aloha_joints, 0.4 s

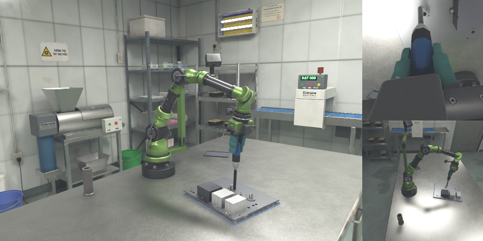R joints -5 26 -3 84 -27 97 -14, 422 28 952, -18 2 -98, -25 -97 3, 30. Camera 948 -901 1259, -65 74 -18, 75 66 -2
[-0.088, 0.452, -0.051, 1.458, -0.468, 1.698, -0.237, 0.32]

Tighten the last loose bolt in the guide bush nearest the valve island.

[-0.089, 0.451, -0.050, 1.455, -0.468, 1.698, -0.236, 0.00]
